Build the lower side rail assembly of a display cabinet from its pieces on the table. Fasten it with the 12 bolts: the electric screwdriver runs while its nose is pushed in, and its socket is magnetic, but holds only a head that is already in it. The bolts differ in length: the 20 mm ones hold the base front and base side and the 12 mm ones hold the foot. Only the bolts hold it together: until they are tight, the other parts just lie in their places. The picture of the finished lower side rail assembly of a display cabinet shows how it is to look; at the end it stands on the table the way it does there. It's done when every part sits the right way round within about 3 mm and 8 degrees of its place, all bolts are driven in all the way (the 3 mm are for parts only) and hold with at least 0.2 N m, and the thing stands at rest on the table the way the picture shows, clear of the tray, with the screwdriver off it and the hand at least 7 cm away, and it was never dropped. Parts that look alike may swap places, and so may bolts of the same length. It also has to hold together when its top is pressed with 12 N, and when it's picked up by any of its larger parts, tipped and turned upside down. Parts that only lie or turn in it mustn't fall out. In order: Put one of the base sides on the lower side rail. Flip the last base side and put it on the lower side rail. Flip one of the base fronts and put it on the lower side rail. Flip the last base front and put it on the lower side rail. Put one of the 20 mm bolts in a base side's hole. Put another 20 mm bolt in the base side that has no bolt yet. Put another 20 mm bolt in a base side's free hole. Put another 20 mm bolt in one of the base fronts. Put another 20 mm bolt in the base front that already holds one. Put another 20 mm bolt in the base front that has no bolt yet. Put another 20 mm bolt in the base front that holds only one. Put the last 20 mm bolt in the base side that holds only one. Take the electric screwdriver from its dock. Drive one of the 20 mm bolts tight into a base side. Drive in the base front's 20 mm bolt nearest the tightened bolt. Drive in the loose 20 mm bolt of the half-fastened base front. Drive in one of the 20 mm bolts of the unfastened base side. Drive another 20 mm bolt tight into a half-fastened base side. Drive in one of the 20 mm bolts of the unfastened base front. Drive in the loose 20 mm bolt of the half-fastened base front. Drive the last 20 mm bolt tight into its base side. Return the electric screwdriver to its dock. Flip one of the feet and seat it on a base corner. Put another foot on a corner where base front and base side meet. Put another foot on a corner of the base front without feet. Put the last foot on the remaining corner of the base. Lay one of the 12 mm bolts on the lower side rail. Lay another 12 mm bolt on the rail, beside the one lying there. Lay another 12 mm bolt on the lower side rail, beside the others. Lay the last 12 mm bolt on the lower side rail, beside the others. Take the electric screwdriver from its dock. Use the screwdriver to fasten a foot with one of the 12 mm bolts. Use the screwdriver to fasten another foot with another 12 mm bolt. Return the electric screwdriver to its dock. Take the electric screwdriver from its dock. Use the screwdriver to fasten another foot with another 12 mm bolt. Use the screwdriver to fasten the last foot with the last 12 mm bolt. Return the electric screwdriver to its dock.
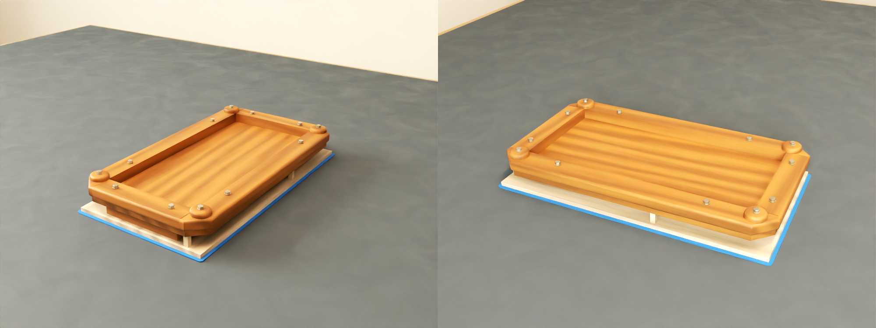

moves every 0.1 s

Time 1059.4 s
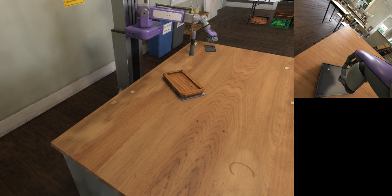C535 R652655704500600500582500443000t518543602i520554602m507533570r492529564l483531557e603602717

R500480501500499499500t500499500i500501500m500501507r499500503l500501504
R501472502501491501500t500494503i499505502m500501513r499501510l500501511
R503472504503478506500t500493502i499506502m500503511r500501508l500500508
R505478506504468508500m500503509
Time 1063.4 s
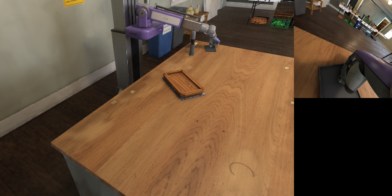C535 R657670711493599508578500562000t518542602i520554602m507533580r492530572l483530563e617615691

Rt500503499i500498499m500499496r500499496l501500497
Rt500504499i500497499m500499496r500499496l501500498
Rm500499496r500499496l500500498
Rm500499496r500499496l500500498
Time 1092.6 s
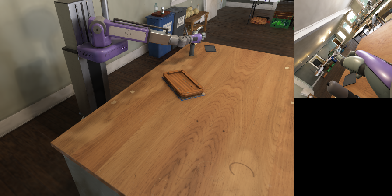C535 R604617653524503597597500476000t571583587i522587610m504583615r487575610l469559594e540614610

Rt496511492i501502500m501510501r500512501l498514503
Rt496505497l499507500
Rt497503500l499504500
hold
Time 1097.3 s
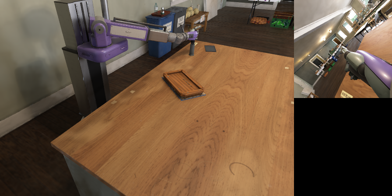C535 R601620679524503597597500476000t563596579i522540578m505540580r489538581l471550586e538616631

Ri500499496r500499496l500498499
R498499499500501500500i500499496m500499495l500498498
Ri500499496r500499496
Ri500499496m500499495
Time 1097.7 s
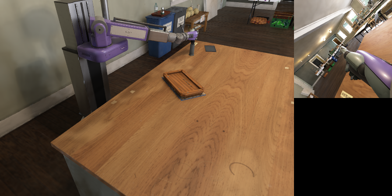C535 R601620679524503597597500476000t564595579i521540577m505539579r489538580l471548585e538616632

Ri500499496r500499496l501499498
R498499498
Ri500499496m500499495
Rr500499496l500499498
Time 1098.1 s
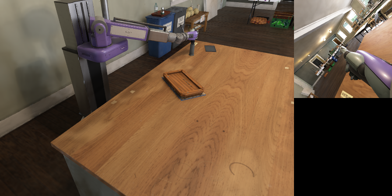C535 R601620679524503597597500476000t565595579i521539576m505539579r489537580l472548583e538616632

hold
Ri500499496
Rr500499496l500499498
hold
Ri500499496m500499495
hold
Rr500499496l500499498
Ri500499495
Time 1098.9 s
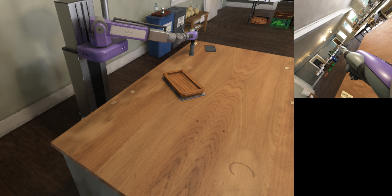C535 R601619679524502597597500476000t565595579i521539576m505538578r489537579l472548582e538616632

hold
hold
Rr500499496
hold
hold
Rm500499495
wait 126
Rr500499496
hold
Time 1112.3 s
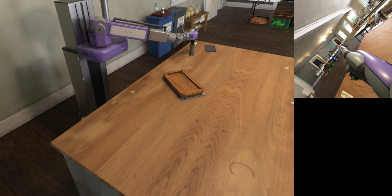C535 R601619679524502597597500476000t565595579i521538575m505538578r489536578l472547581e538616632

hold
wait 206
Rl500499498
hold
hold
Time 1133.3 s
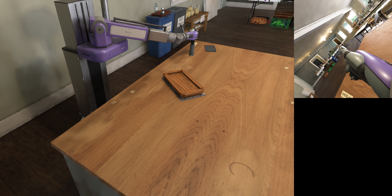C535 R601619679524502597597500476000t565595579i521538575m505538577r489536578l472547581e538616632

Rm500499495
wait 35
R498498498
R499490498
R499479497
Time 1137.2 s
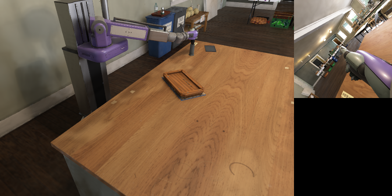C535 R601619679524502597597500476000t565595579i521538575m505537577r489536578l471547581e538615632

R498468497r500499496
R498463499m500499495l500499498
R499461500r500499496
R499461500
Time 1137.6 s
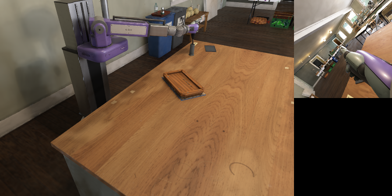C535 R601603679525502597597500475000t565595579i521538575m505536577r489535577l471546580e537604631

R499461500l500499498
R499462500i500499496m500500495r500499496
R495470495496498497500
R490483488491496492500
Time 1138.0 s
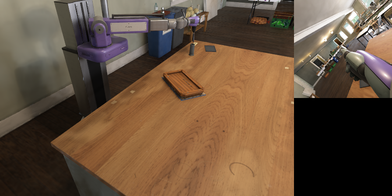C535 R601591679524504597597498476000t565595579i521537574m505536576r489535577l472546579e537592631

R484498477486493486500i500499495r500499496l500499498
R479511468482490481500
R477519461480489478500
R477523458481490478500r500499496
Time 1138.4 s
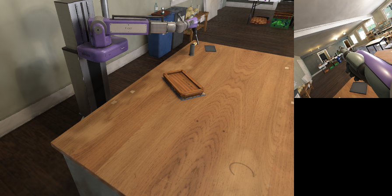C535 R592596665515524596594467493000t565595579i521537574m505536576r489534576l472546579e534593617

R480525456483492479500m500500495l500499498
R482526455484493479500
R485527455486494480500r500499495
R488528455488495480500
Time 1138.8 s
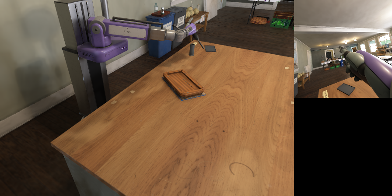C535 R585608647517539591581442510000t565595579i521536573m505536576r489534576l472545579e532602600

R491529455489495481500m500500495l500499498
R493529456489496482500i501500495
R495524462491497484500
R496519470494498487500m500500495
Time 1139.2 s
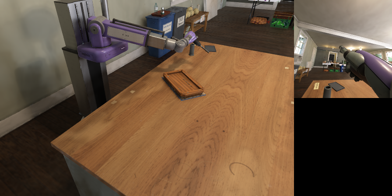C535 R583618632523545587566428520000t565595579i522536573m505536576r489533576l472545578e532612585

R498511482496499492500l500499498
hold
hold
hold
hold
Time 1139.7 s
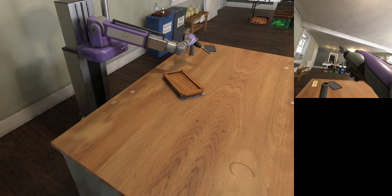C535 R583621627525545586561424523000t565595579i522536573m505535575r489533575l472545578e532615581

B500499500
B500494500
B500484500
R498498498 B500472500
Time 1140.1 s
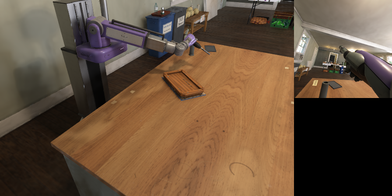C535 R581621624525545586561424523000t565595579i522536573m505535575r489533575l472545578e531615578

R497498497499500499500 B499461500
R498498499 B499452500
B499444500
B499438500
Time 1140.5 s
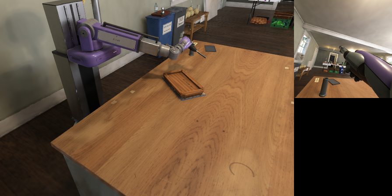C535 R570621609525546585561424523000t565595579i522536573m505535575r489533575l472545578e520615563

B499433500
B499430500
B499430500
B499431500
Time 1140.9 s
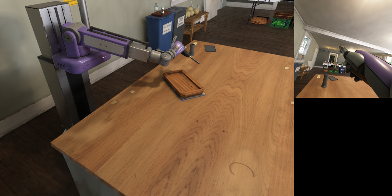C535 R552621583525545586561424523000t565595579i522536573m505535575r489533575l472545578e503615539

B499435500
Rm500500495 B499440500
B499447500
B500456500
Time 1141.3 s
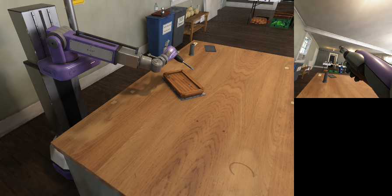C535 R539621565525545586561424523000t565595579i522536573m505535575r489533575l472545578e489615519

B500466500
B500477500
B499488500
hold
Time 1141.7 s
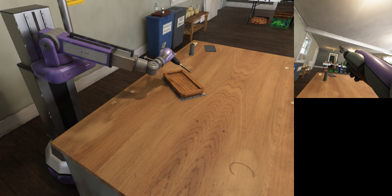C535 R533621556525545586561424523000t565595579i522536573m505535575r489533575l472545578e483615510

hold
hold
hold
hold
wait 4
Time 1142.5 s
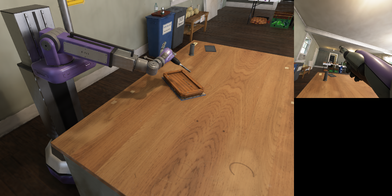C535 R533621557525546585561424523000t565595579i522536573m505535575r489533575l472545578e483615510

hold
hold
R499505499
R499515500
R499526500
